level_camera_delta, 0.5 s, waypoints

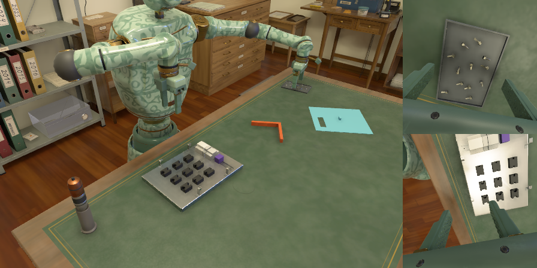R -107 525 933, 0 100 0, 70 0 -71, 60. L 530 739 1581, 0 100 0, -53 0 -85, 109. Base. Camera 775, 0 57 82, 100 1 0

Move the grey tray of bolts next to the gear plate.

R500500500 L498521502500500500500 B500500500
